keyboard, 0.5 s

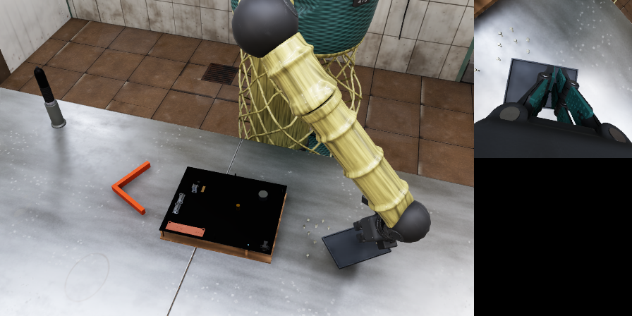R 314 952 646, -12 87 48, 97 1 23, 7. Base. Camera 1762, 0 73 69, 100 0 0

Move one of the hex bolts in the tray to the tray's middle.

> a6 w2 e17
